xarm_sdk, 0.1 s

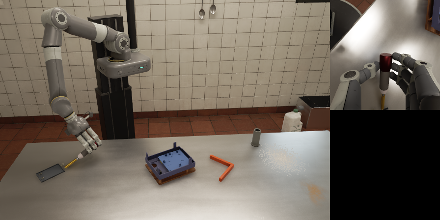R 354 -317 65, 28 37 -89, 95 3 31, 27, tips 0 -25 175, 30 26 177, 0 26 178, -30 23 177. Base. Camera 1544 -600 883, -75 47 -47, 53 84 -2
arm.set_servo_cartesian([354.4, -316.6, 65.0, 160.5, -20.0, 98.8])
arm.set_gripper_position(151)
arm.move_thumb(0.0, -24.6, 174.8)
arm.move_index(30.3, 26.3, 177.4)
arm.move_middle(0.0, 25.7, 177.5)
arm.move_ring(-30.3, 22.9, 176.8)
base.move(0.0, 0.0, 0.0)

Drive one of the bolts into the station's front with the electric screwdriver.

arm.set_servo_cartesian([353.9, -315.9, 67.9, 160.4, -19.7, 98.8])
arm.set_gripper_position(70)
arm.move_thumb(0.0, 2.5, 163.5)
arm.move_index(30.3, 12.2, 173.4)
arm.move_middle(0.0, 8.7, 172.6)
arm.move_ring(-30.3, 8.3, 171.1)
